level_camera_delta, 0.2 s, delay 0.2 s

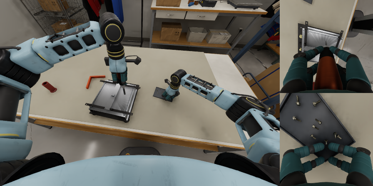R 223 605 376, 1 100 -2, 89 0 45, 7, tips 19 -12 109, 19 12 109, -19 12 109, -19 -12 109. L -89 339 307, -2 100 -4, 0 -4 -100, 12, tips 18 15 130, 19 -14 130, -19 -5 130, -19 4 129. Base. Head 0 55. Camera 607, 0 82 57, 100 0 0

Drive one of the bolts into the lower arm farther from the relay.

R500512501498499499501t500500500i500500500m500501499r500500500 L500499500500500500488t498473485i512541466m500539466r500462467 B500500500
